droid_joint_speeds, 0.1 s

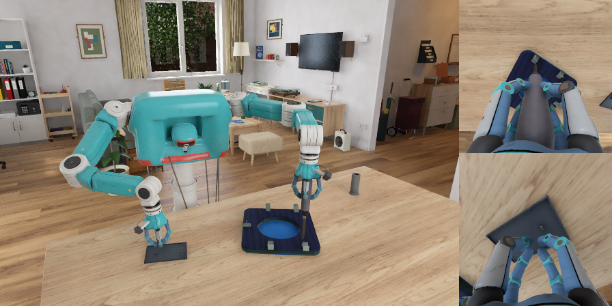R joints 51 39 -62 93 65 -82 -124, 446 -168 47, 0 8 -100, -100 -7 0, 14, tips 0 -14 123, 13 0 123, 0 14 123, -14 0 123. L joints 81 46 -72 54 -89 89 -11, 603 321 222, -1 0 -100, 82 -57 -1, 22, tips 0 17 122, 18 0 122, 0 -18 122, -17 0 122. Torso joints 475. Base. Camera 1446 -210 703, -91 28 -32, 30 95 -2

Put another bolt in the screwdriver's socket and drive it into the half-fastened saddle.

[0.14, 0.07, -0.23, 0.04, 0.03, -0.01, -1.07, 0.89, 0.000, 0.000, 0.000, 0.000, 0.000, 0.000, 0.000, 0.000, 0.000, 0.000, 0.000, 0.000, 0.00, 0.00, 0.00, 0.01, 0.00, 0.00, 0.00, 0.95, 0.000, 0.000, 0.000, 0.000, 0.000, 0.000, 0.000, 0.000, 0.000, 0.000, 0.000, 0.000, 0.000, 0.000, 0.000, 0.00]
